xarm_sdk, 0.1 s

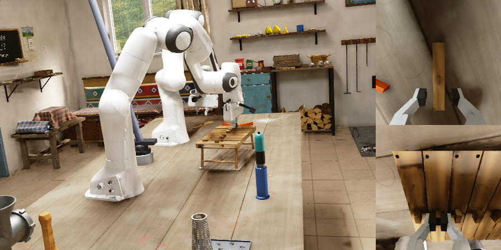R 415 139 134, 0 0 -100, -15 -99 0, 7. L 130 716 78, -13 -32 -94, -93 37 0, 36. Camera 720 -1784 579, -26 94 -22, 97 24 -9
right.set_servo_cartesian([415.2, 139.1, 134.0, 179.8, 0.0, -8.6])
right.set_gripper_position(72)
left.set_servo_cartesian([129.7, 715.6, 78.3, 180.0, -20.1, -111.8])
left.set_gripper_position(380)

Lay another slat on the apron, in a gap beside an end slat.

right.set_servo_cartesian([414.5, 138.9, 130.0, 179.8, -0.1, -8.6])
right.set_gripper_position(0)
left.set_servo_cartesian([129.7, 715.7, 78.4, 180.0, -20.1, -111.8])
